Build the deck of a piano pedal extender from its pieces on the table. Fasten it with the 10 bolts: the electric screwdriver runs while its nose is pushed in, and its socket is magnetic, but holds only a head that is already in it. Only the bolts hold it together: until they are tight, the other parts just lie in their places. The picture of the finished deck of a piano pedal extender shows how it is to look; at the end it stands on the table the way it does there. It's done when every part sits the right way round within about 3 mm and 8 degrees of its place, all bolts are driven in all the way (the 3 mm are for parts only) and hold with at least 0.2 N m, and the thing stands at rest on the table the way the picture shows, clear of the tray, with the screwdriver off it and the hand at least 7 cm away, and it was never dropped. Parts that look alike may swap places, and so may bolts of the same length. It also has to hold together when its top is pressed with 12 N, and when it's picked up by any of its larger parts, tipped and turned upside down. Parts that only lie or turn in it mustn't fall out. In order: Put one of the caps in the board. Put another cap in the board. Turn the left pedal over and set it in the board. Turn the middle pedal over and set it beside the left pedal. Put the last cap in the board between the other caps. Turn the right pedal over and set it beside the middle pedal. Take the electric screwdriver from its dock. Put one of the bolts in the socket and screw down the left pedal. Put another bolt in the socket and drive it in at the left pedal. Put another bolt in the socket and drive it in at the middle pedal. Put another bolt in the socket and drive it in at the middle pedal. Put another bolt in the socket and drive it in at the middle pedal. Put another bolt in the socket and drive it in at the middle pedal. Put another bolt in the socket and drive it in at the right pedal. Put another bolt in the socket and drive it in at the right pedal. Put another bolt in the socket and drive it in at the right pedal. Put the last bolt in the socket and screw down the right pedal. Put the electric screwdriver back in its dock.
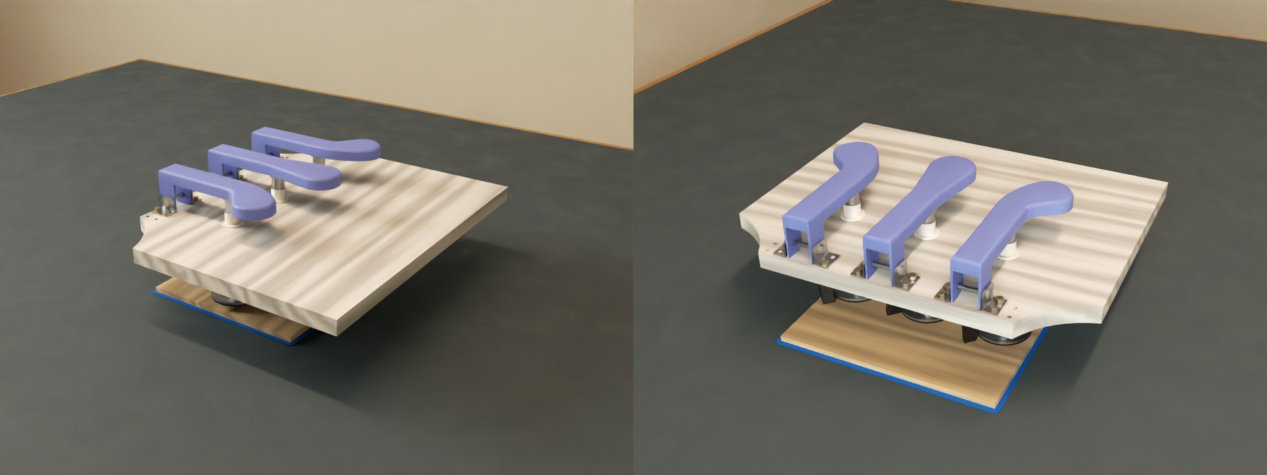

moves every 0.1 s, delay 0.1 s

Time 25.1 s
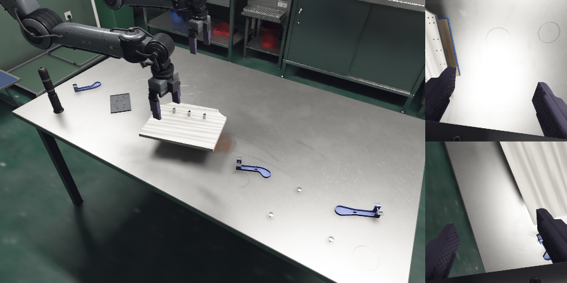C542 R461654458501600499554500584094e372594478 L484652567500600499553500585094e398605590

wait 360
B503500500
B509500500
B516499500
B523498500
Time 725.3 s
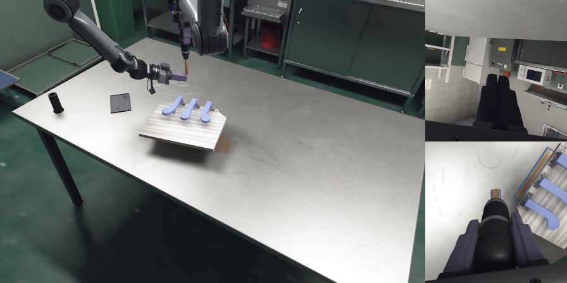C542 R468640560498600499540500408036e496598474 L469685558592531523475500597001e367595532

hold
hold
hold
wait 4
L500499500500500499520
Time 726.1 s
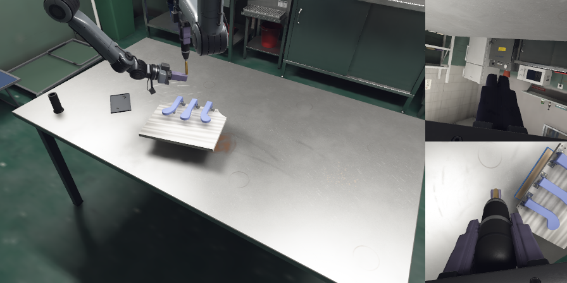C542 R468640560498600499540500408036e496598474 L469685559592531523475500597001e367595532

L500500500500500500500
hold
hold
hold
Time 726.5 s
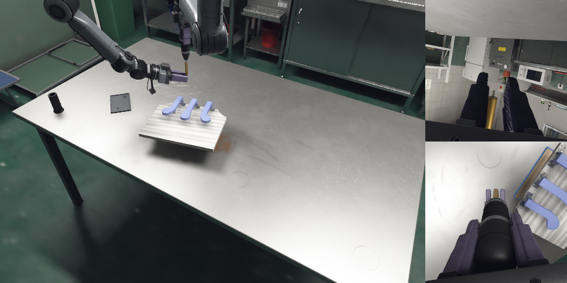C542 R468640560498600499540500408036e496598474 L469685559592531523475500597021e367595532

hold
hold
hold
hold
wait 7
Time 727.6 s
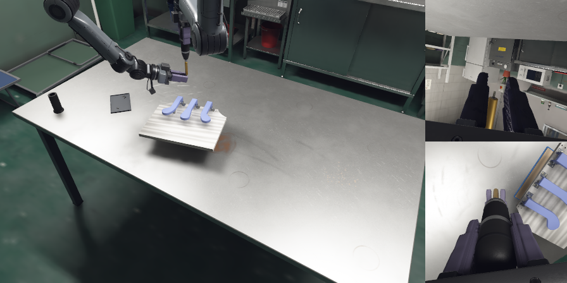C542 R468640560498600499540500408036e496598474 L469685558592531523475500597021e367595532

hold
hold
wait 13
L499500500500500500506
R500497492500505500500e506500494 L488502498501500502500
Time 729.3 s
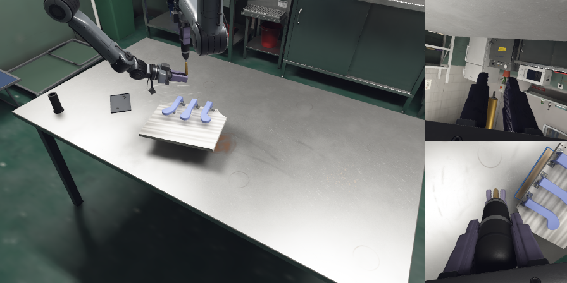C542 R468640560498600499540500408036e496598474 L469685558592531523475500597021e366595532

R500496482500511500500 L474505496502501505500
R499503470500518500500 L462510495504503512500
R499511462500524500500 L457514497506504520500
R500515458500526500500 L454514498506505524500
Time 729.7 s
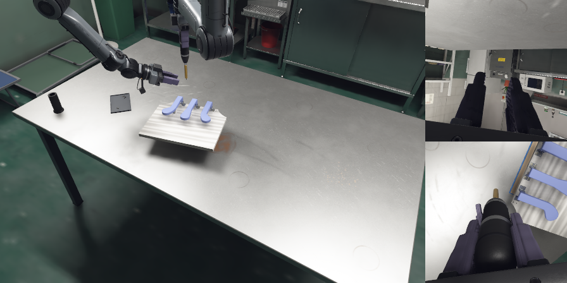C542 R468641551498600500520501402036e500598468 L456688557588542523478492597027e358593533

R500516458499525500500 L453514496505507524500e468482517
R499518468499519500500 L453514498505508524500
R499520481500512500500 L452514498505508524500
R500522492 L453514498504509524500
